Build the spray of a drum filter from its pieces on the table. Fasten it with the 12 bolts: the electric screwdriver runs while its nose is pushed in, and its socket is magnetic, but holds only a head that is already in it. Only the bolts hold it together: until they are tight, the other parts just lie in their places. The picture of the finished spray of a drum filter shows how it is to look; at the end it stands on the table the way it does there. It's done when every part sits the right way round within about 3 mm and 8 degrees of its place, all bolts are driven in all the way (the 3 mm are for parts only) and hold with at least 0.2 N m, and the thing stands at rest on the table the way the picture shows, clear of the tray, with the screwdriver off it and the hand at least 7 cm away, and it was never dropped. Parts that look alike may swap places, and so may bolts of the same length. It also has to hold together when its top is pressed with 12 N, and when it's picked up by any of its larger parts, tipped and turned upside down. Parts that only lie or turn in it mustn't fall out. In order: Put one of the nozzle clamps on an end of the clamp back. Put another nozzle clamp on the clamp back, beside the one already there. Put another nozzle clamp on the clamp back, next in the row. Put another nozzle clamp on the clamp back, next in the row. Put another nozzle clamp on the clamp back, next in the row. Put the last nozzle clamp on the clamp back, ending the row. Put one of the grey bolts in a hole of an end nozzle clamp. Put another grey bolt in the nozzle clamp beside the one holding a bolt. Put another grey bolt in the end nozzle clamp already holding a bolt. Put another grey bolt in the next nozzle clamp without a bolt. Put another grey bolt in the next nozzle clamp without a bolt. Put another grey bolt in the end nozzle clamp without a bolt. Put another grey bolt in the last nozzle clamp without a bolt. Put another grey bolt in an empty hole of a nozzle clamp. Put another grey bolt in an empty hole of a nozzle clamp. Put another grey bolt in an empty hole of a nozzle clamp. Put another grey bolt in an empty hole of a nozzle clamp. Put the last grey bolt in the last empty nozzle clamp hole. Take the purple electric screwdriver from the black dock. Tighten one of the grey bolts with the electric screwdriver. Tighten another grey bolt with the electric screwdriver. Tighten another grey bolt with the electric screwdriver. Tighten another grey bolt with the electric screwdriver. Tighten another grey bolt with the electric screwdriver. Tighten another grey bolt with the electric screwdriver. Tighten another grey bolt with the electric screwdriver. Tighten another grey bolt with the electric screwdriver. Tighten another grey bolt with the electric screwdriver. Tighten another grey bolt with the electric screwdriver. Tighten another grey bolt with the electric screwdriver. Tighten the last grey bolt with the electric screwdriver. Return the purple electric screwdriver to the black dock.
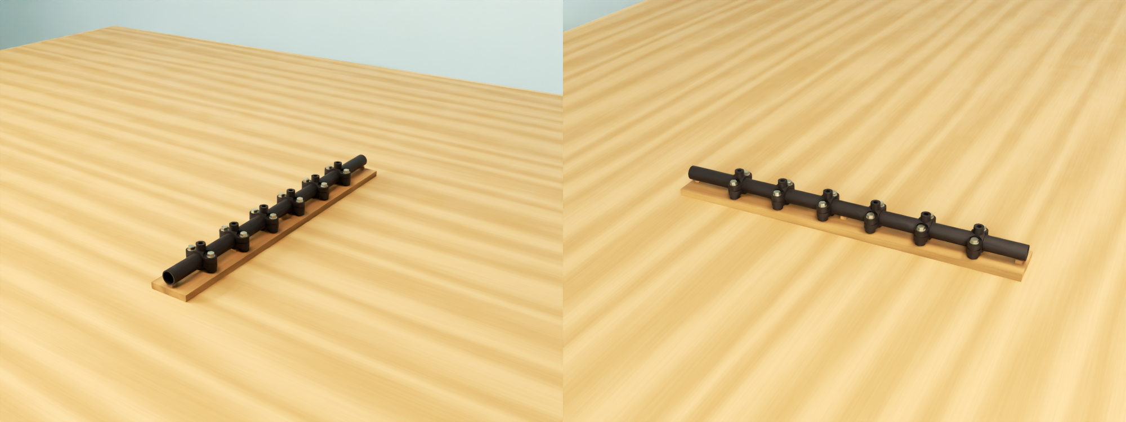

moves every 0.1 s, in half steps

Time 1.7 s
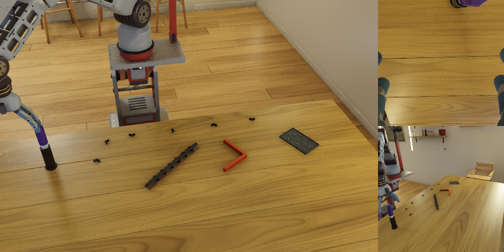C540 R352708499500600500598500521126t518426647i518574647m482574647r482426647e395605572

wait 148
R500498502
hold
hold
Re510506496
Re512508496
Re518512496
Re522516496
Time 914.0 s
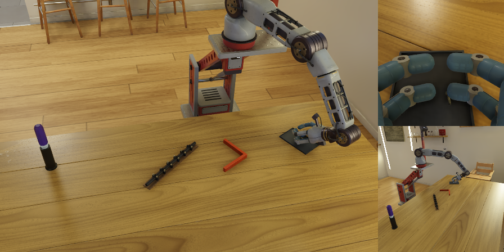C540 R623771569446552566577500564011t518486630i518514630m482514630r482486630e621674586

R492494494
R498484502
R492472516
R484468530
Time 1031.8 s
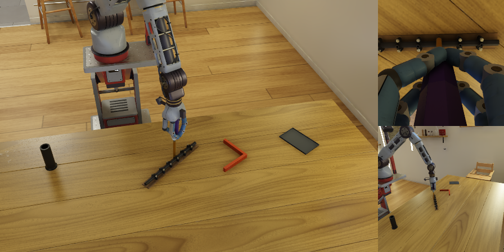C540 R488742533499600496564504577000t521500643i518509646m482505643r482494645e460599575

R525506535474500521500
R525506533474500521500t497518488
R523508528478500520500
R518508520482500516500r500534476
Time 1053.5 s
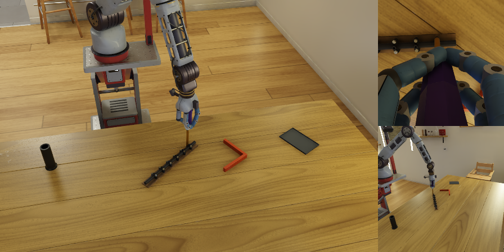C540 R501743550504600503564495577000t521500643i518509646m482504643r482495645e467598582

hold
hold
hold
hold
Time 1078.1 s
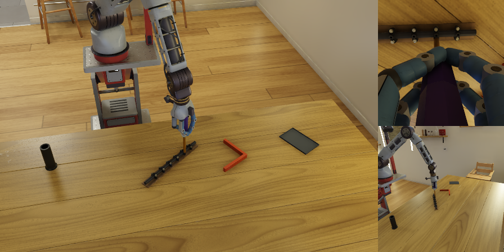C540 R498742538507600503563493577000t521500643i518509646m482504643r482495645e462600576

R500512502
hold
hold
R500510502
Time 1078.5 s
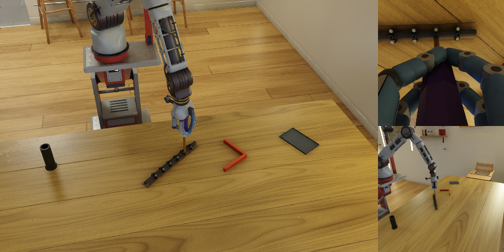C540 R498742538507600503563493577000t521500643i518509646m482504643r482495645e462600576

hold
hold
R500512502
hold
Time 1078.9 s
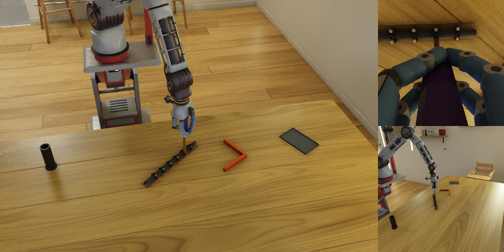C540 R498743538507600503563493577000t521500643i518509646m482504643r482495645e462600576

hold
hold
hold
hold
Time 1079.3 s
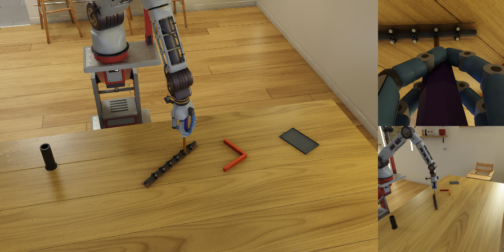C540 R498743538507600503563493577000t521500643i518509646m482504643r482495645e462600576

hold
hold
R500510502
R500512502
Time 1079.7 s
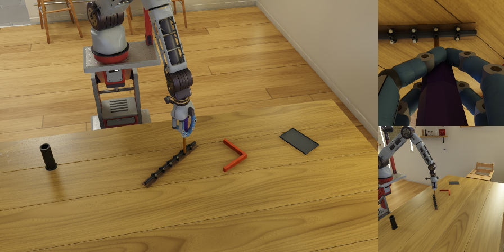C540 R498743538507600503563493577000t521500643i518509646m482504643r482495645e463600575

hold
R500510502
hold
Rt497519488m500471481r500534476
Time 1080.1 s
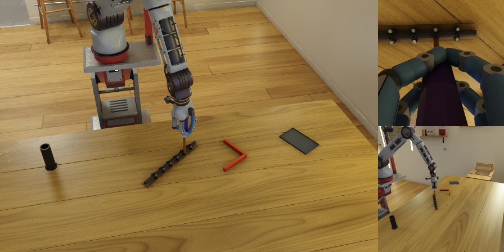C540 R498743538507600503563493577000t521500643i518508646m482504643r482495645e463600575

hold
hold
hold
hold
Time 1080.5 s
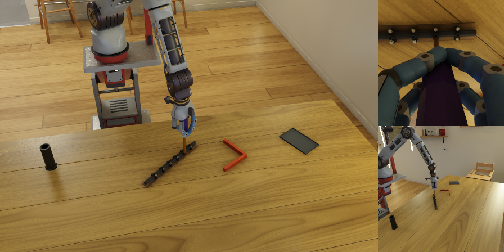C540 R498743538507600503563493577000t521500643i518509646m482504643r482495645e463600575

R498508500502500498500
R494502496506500494500
R486498488512500490500
R478500478520500484500
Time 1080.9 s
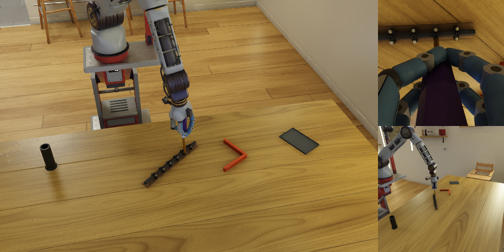C540 R497742537511599508563486577000t521500643i518509646m482504643r482495645e460600574

R475504471526500479500
R473508467528500477500
R477510470526500479500
R480512476522500482500
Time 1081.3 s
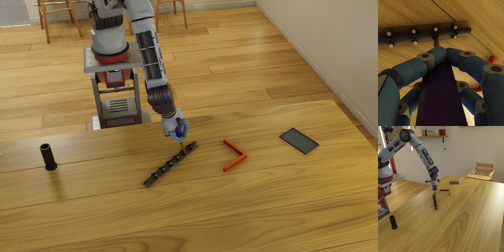C540 R492743531526593526559464572000t521500643i518509646m482504643r482495645e452606564

R484508484516500486500
R492504492
R498498498
R502492502498500500500
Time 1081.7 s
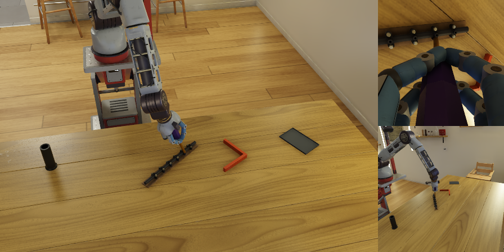C540 R491743530530591530557458570000t521500643i518509646m482504643r482494645e449610560

R504486506496500504500i500463475
R508480512490500508500
R512480512486500512500
R508484510482500514500
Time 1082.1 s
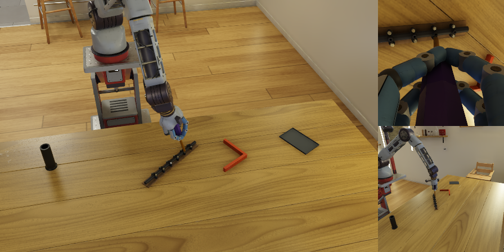C540 R492740531524594523560467573000t521500643i518509646m482504643r482494645e451605564

R506488504482500516500
R502492504480500518500
R504494502480500518500
R502496504480500518500
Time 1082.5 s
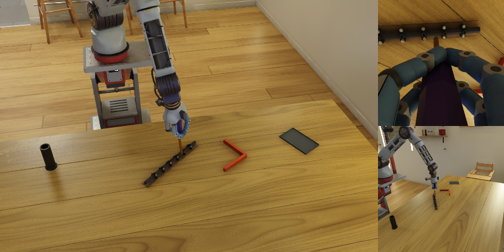C540 R493739532513599510563484576000t521500643i518509646m482504643r482494645e455600570

R504496502482500516500
hold
hold
hold
